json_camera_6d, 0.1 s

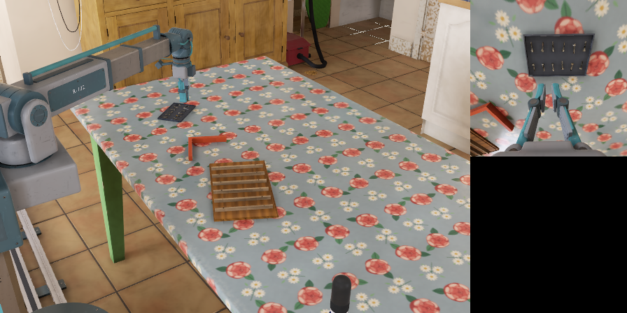R -191 -223 2071, 2 87 49, 30 -48 83, 11. Base. Camera 914, -2 -87 -50
{"arm": {"position": [-0.191, -0.223, 2.071], "rotation": [-0.954, -0.129, 0.269, 0.298, -0.478, 0.826], "gripper": 0.011}, "base": [0.000, 0.000, 0.000]}

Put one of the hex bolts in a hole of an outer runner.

{"arm": {"position": [-0.201, -0.232, 2.093], "rotation": [-0.943, -0.146, 0.298, 0.331, -0.473, 0.817], "gripper": 0.011}, "base": [0.000, 0.000, 0.000]}
